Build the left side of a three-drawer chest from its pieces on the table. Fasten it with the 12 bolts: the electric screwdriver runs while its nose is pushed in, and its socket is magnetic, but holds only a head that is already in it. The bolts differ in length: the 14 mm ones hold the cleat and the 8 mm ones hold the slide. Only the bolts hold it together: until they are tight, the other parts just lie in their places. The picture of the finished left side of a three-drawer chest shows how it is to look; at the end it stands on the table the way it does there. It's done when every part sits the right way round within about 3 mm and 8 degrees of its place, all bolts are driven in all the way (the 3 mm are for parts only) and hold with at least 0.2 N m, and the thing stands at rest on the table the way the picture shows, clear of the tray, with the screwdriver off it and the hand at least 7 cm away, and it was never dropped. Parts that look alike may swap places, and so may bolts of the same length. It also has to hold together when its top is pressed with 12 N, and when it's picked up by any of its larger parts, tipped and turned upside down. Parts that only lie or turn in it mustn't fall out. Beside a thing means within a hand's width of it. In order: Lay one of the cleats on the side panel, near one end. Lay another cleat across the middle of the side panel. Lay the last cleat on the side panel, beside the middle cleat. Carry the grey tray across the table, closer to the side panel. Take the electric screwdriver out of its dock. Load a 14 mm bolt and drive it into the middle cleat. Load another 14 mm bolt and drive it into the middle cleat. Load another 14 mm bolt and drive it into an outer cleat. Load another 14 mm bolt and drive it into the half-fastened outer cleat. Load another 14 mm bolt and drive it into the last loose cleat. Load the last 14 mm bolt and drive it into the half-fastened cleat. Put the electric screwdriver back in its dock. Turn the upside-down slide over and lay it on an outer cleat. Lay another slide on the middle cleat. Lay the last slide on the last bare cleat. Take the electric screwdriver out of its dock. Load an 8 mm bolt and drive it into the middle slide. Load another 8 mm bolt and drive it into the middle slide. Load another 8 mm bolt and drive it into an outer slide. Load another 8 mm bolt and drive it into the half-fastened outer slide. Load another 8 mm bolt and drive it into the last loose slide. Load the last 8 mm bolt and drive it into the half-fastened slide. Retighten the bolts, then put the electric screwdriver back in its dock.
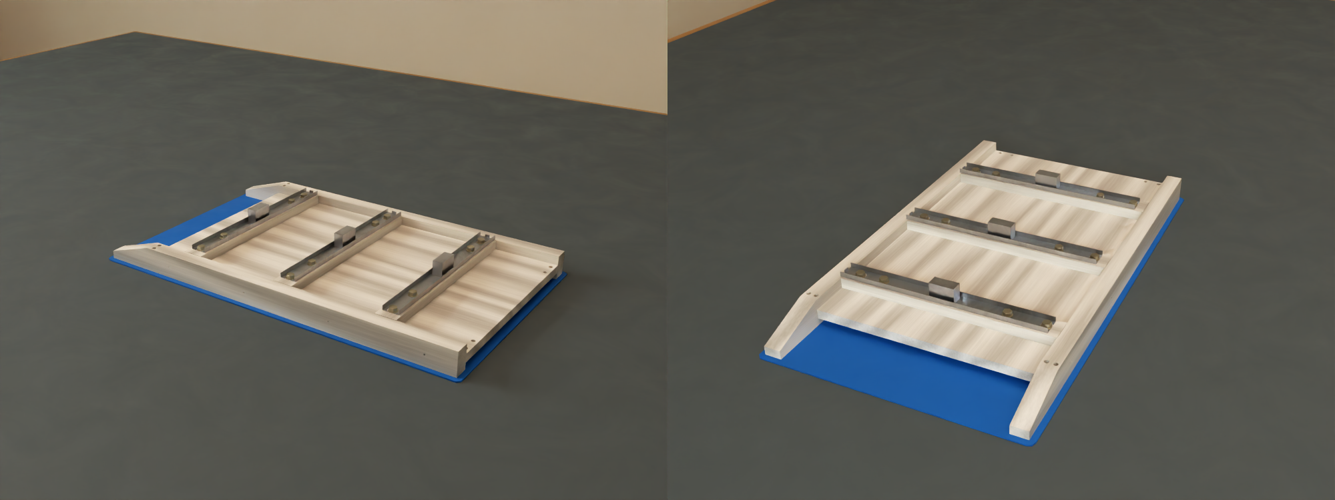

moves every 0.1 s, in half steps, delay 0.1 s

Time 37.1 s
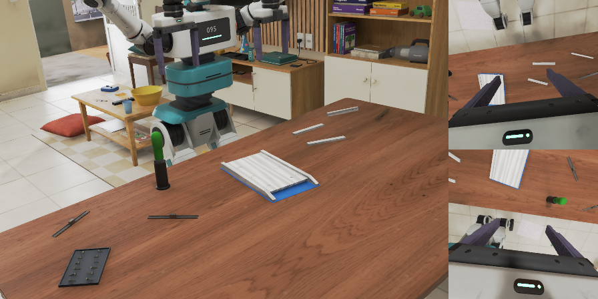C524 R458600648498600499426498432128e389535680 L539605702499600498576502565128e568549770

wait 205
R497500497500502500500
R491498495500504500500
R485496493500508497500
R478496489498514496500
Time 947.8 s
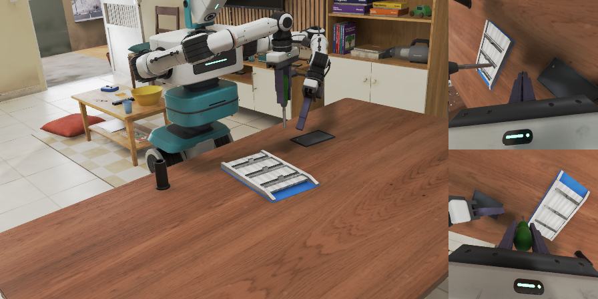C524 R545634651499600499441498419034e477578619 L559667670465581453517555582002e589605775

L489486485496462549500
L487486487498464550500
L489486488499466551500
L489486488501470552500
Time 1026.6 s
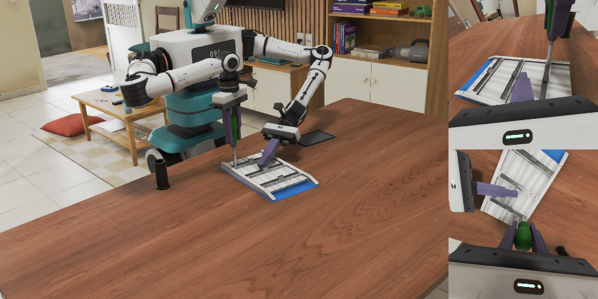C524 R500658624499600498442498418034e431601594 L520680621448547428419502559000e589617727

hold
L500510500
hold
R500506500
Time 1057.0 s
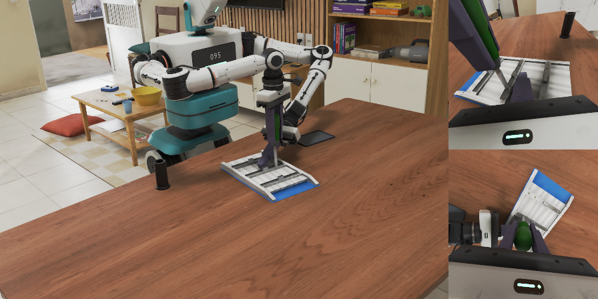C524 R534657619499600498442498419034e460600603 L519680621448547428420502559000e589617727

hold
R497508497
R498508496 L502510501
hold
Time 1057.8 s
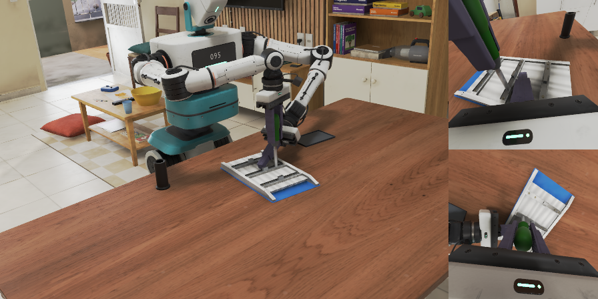C524 R534657619499600499442499419034e460600603 L519680621448547428419502559000e589617727

R500514500
R500516500
R500516500
hold
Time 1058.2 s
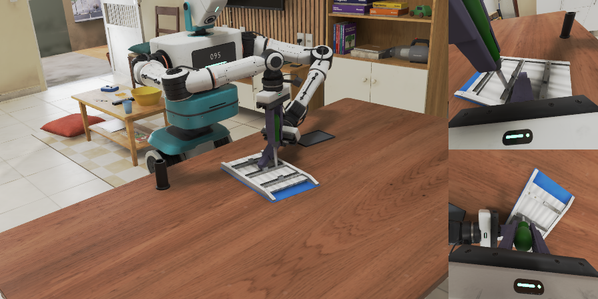C524 R534658619499600499442498418034e460601603 L519680621448547428419502559000e589617727

hold
hold
R500510500
R500506500
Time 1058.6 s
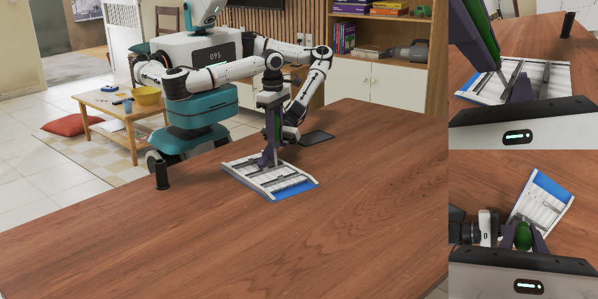C524 R534658619499600498442498419034e460601603 L519680621448547428419502559000e589617727

R500504500
hold
hold
hold
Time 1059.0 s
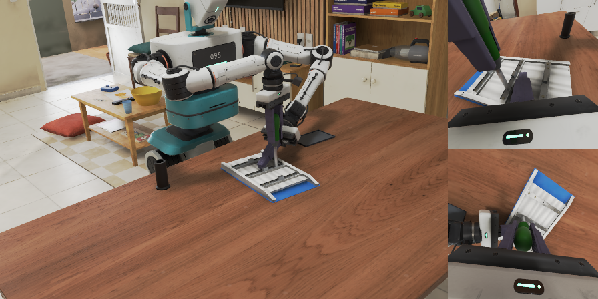C524 R534657619499600498442498419034e460600603 L519680621448547428419502559000e589617727

hold
hold
hold
hold
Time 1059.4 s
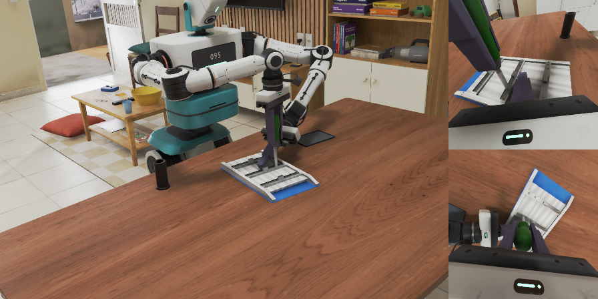C524 R534657619499600498442498419034e460600603 L519680621448547428419502559000e589617727

R500504500
R500498500
R502492501
R507486504
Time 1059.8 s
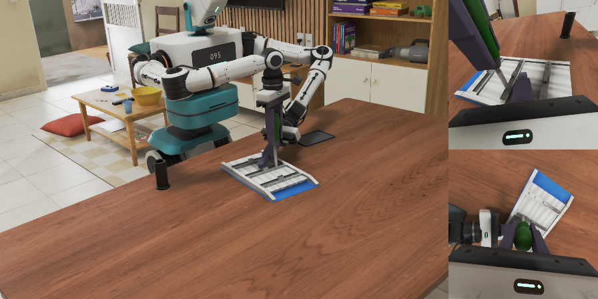C524 R534657619499600498442498419034e460600603 L519680621448547428419502559000e589617727

R521486512
R532494518
R525506513
R513510506
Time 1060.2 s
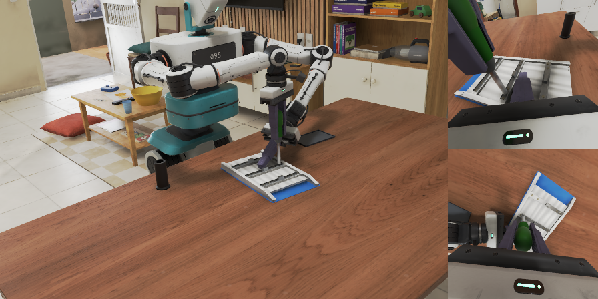C524 R538655622499600499442498419034e464599605 L519680621448547428419502559000e589617727

R504512501 L500508503
R501510498
L500510503
R501510496
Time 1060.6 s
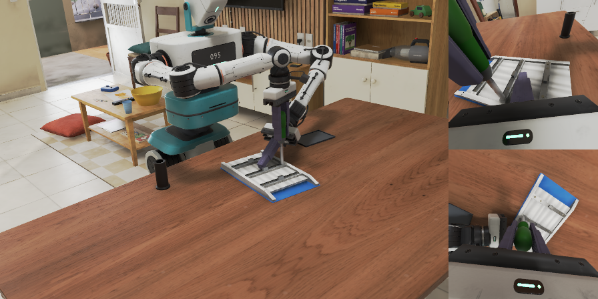C524 R540656623499600499442498419034e466600606 L519680621448547428419502559000e589617727

hold
R503508500
R502508501
R499506502 L502510501
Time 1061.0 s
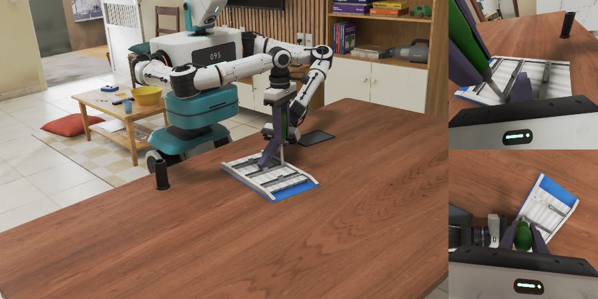C524 R540657623498600499442498419034e466600606 L519680621448547428419502559000e589617727

hold
R497506500
hold
R497508497
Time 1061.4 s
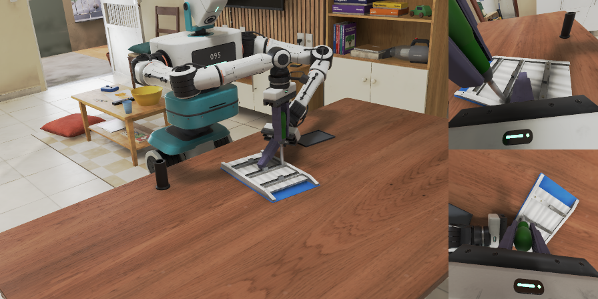C524 R540657623499600498442498419034e466600606 L519680621448547428419502559000e589617727

R498508496
hold
R501506496
R503508497
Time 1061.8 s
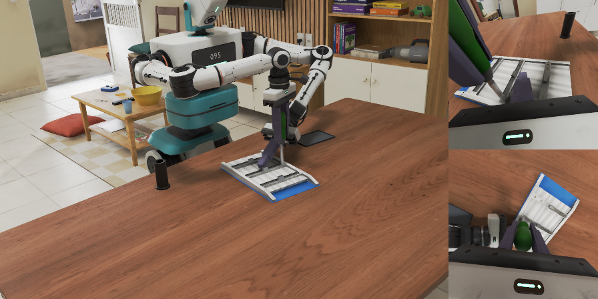C524 R540657623499600499442499419034e465600606 L519680621448547428419502559000e589617727

hold
R498508499
R498512499
R498516499
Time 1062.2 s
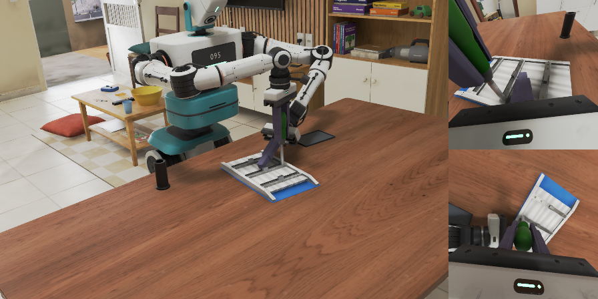C524 R540657623499600499443498418034e466600606 L519680621448547428419502559000e589617727

R500516497
hold
hold
hold
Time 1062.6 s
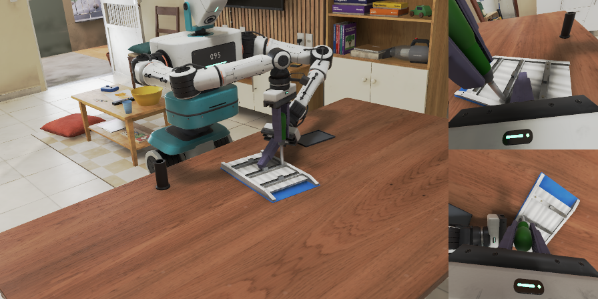C524 R540658623499600499442498419034e466600606 L519680621448547428419502559000e589617727

R498508499
R498502499
R498502499
hold
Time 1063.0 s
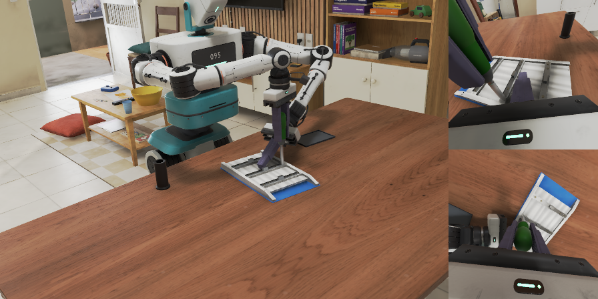C524 R540657623499600499442498419034e466600606 L519680621448547428419502559000e589617727

hold
hold
hold
hold
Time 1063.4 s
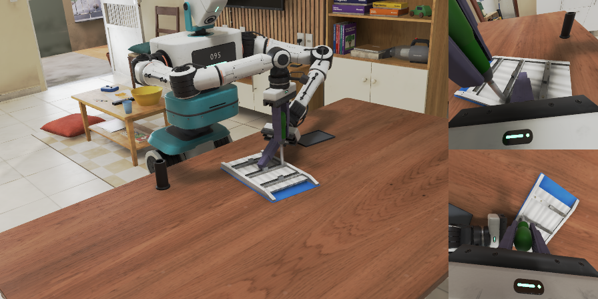C524 R540657623499600499442498419034e466600606 L519680621448547428419502559000e589617727

hold
hold
R501502498
R501496498
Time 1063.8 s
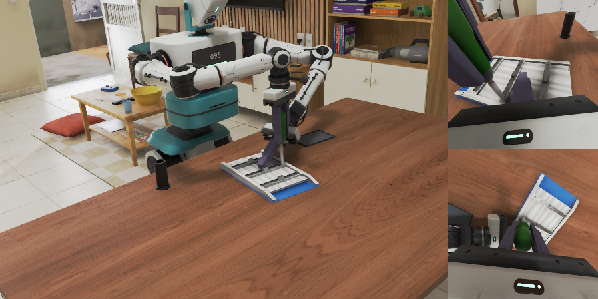C524 R540657623499600499442498419034e466600606 L519680621448547428419502559000e589617727

R498492499
R498484499 L500508503
R498480499
R500486500
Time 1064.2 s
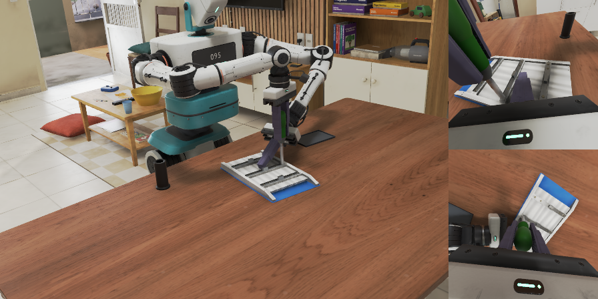C524 R540656623499600499442498419034e466599606 L520680621448547428419502559000e589617727

L502498501
L502488501
R500498500 L500486500
hold
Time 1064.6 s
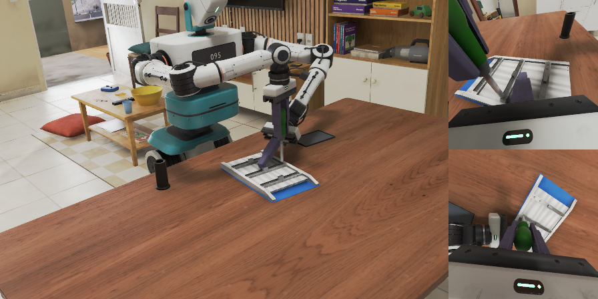C524 R540654623499600499442498419034e466598606 L520679621448547429419501559000e589614726

hold
hold
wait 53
L503494503
L506488508
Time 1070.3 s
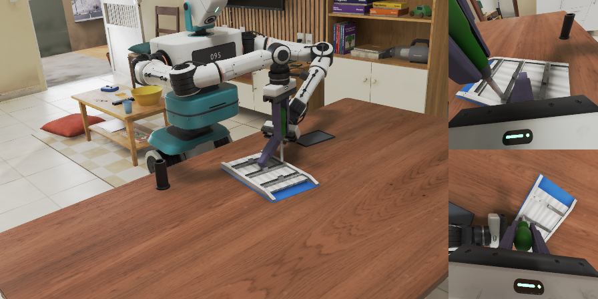C524 R540654623499600499442498419034e466598606 L520678621448548429420501559000e589613726

L513480519
L524472530
R500498500 L536470545
L544474560500502500500
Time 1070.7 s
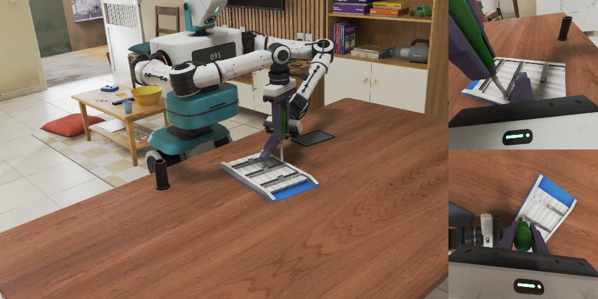C524 R540654623499600499442498419034e466598606 L523674625449548429419501559000e591611732

R500492500 L543482561
R500482500 L536490553
R487470500 L526496537
R470464501 L516498524
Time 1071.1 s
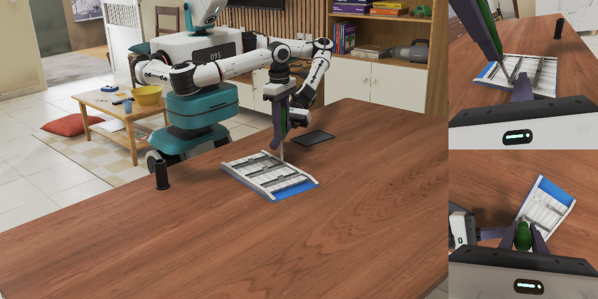C524 R540652622499600499442498419034e466597606 L532670637448548429420502560000e593614751

R448466504 L508498512
R426472508e439470473
R435482535e453466482 L499498494
R459490565 L496496486
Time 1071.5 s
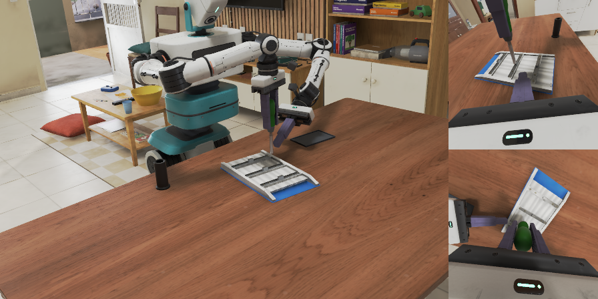C524 R531646623499600498442498419034e457593602 L535669641448548429420501560000e593615756

R481506570 L496496471
R491524555 L493498455
R496528530 L490506453
R500524513 L488520461
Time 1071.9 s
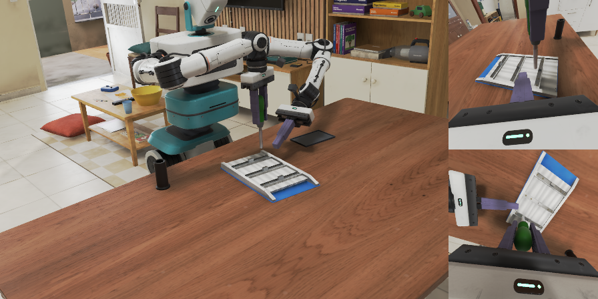C524 R523647636499600498442498419034e456591602 L533669635448548429420501560000e593615749

R502514504 L490532474
R500504500 L491540482
L493534489
L495524496
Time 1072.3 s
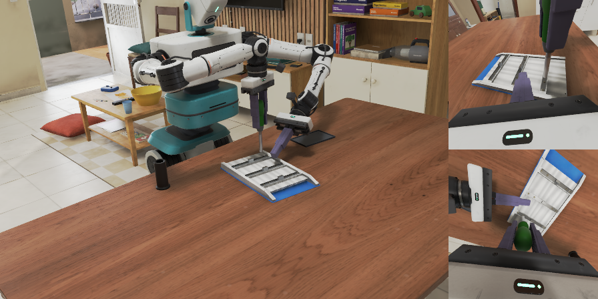C524 R523650638499600499442498419034e457593602 L531675628448548429420501560000e592619741

L498512499
hold
hold
hold
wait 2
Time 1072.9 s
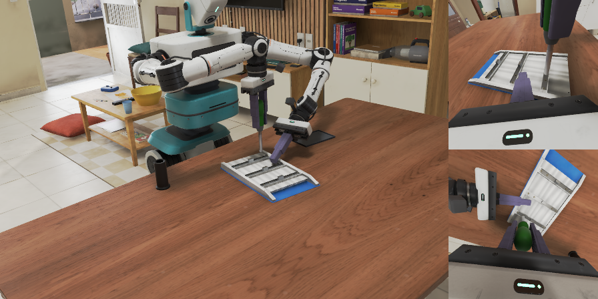C524 R523650638499600499442498419034e457593602 L530678627448548429420501560000e591621740

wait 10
L500504500
L498506499
L498508499
L500506500
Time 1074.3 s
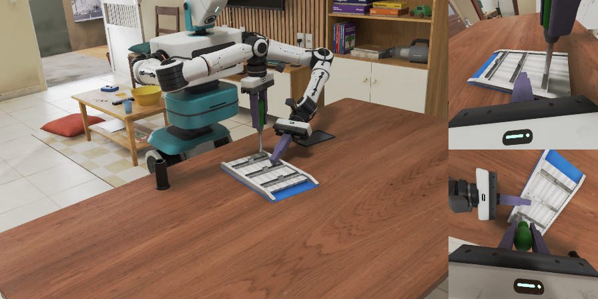C524 R523650638499600499442498419034e457593602 L530679627448548429420501560000e591622740

L500504500
L500504500
L500506500
L502508501
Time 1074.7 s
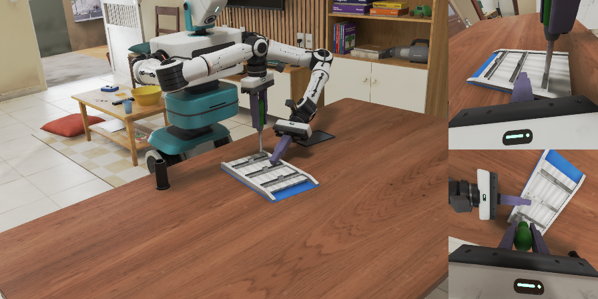C524 R523650638499600499442498419034e457593602 L530680627448547429420501560000e591623740

hold
hold
hold
hold
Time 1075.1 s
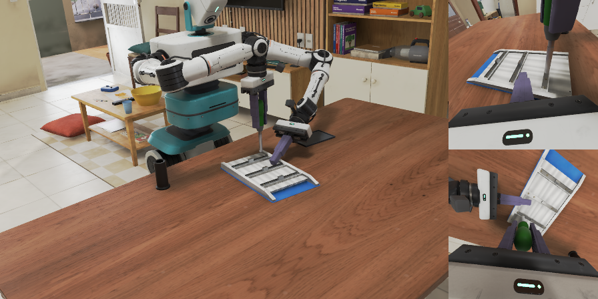C524 R523650638499600499442498419034e457593602 L530680627448547429420502560000e590623740

hold
hold
Le495522509
R500500500
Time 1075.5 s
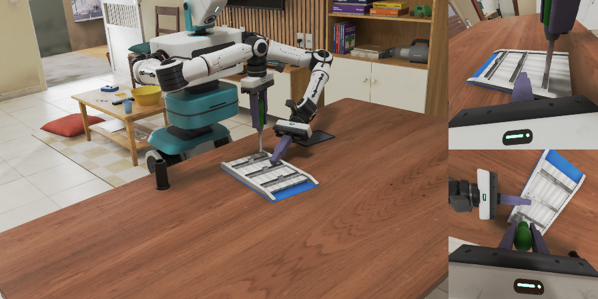C524 R523650638499600499442498419034e457593602 L530680627448547429420502560000e590624741

R500502500
R500508500
R500516500
R500520497
